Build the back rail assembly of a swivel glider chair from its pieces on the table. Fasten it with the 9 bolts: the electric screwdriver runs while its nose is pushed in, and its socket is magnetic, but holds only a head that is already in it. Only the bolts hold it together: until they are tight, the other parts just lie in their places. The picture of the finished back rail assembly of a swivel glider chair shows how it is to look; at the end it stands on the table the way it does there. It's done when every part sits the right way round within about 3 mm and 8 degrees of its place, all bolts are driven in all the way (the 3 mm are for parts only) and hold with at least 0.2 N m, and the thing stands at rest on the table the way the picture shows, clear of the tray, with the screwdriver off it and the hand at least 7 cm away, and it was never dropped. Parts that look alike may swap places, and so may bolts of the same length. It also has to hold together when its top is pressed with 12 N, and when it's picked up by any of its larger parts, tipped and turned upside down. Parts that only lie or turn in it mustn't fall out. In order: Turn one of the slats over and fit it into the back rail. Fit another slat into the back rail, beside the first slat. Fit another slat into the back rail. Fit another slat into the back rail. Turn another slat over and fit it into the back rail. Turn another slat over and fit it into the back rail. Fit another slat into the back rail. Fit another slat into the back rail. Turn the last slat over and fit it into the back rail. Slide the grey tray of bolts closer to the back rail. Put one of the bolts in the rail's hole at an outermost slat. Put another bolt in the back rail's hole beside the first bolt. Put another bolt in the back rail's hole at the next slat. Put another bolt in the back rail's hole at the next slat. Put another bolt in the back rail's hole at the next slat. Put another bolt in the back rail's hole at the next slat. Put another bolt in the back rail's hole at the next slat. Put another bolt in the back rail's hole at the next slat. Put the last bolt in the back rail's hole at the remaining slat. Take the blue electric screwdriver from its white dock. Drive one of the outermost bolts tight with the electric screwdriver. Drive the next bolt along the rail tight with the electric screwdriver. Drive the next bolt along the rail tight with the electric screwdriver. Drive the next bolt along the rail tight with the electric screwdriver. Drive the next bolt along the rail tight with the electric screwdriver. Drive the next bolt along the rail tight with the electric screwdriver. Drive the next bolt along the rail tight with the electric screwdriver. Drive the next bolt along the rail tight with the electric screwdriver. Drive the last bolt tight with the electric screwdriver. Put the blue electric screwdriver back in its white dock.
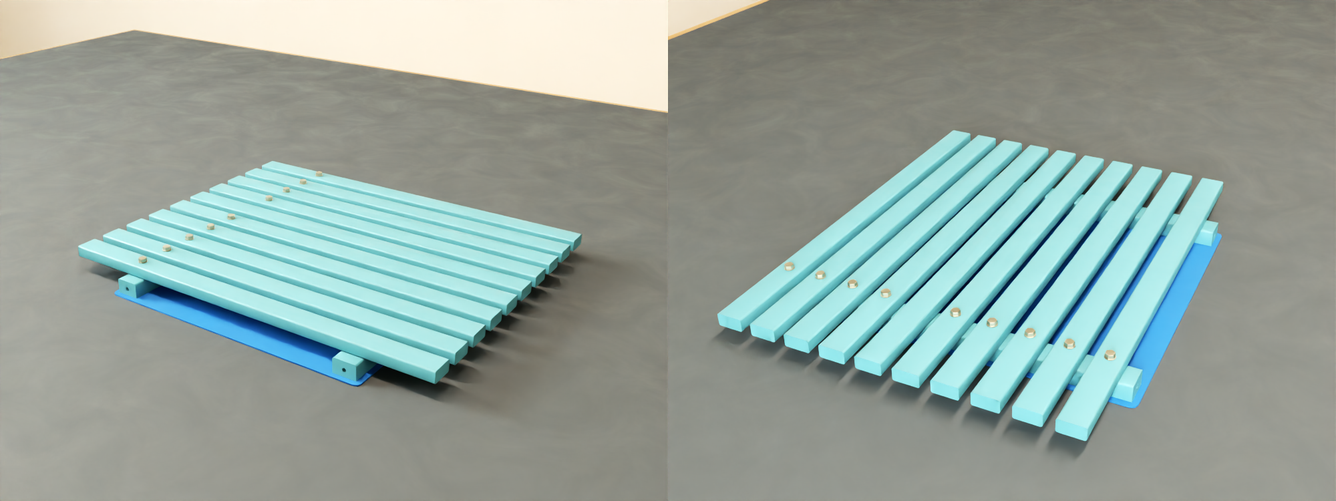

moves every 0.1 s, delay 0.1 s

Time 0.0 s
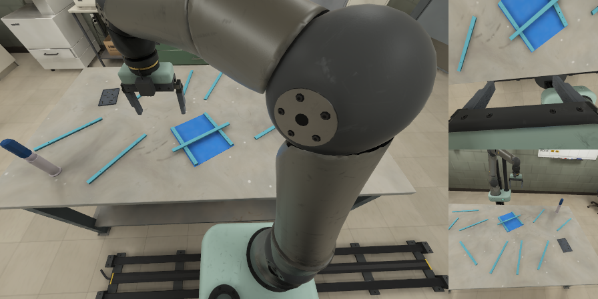C555 R455589345498600499600502502110e520524281

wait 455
R500500500500500500460
R498503499501501500460
R495508498503503500460
R489515496506505500461
R482521494510507500500
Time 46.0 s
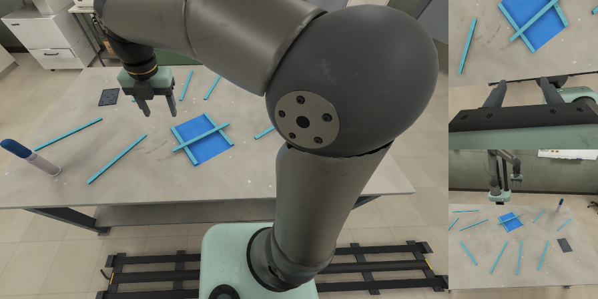C555 R453591344498600502600502499049e519524280

R477527492512509499500
R475531490513510499500
R473533491514511498500
R472532491515511497500
R472532492514511497500
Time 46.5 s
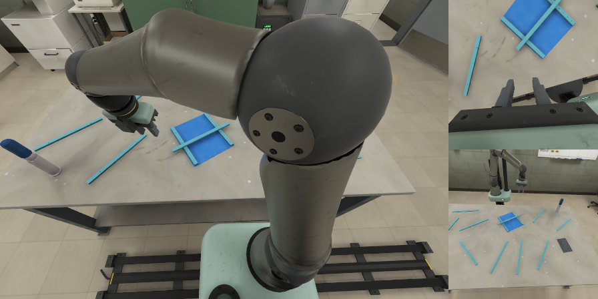C555 R440607340504597526598501481034e513525280

R472533491514511497500
R473533491514511496500
R474533490514511495500
R475533491514511495500
R474534493513511495500
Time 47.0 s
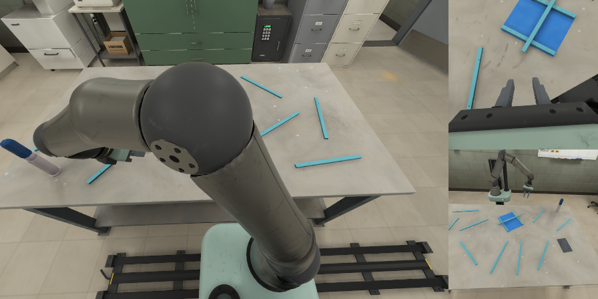C555 R426626335520586547592501461034e493533282

R476532493512510494500
R479528493511509494500
R483521494508507496500
R488515496505504497500
R494508498503502498500
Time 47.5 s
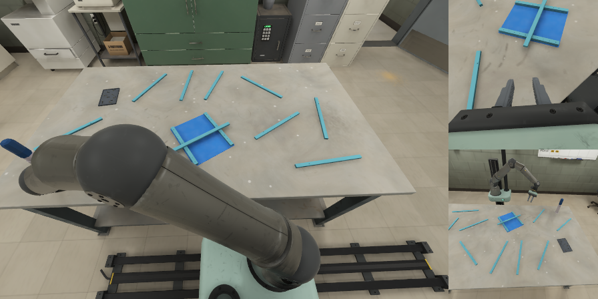C555 R414640331536573558584501446034e469550280

hold
hold
hold
hold
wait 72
B500503500
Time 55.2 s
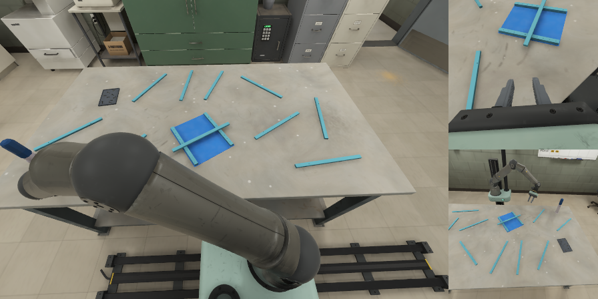C555 R413642331538572559584501445034e466554279

B500512500
B499526500
R499501500 B499539500
B500550500
B499557500
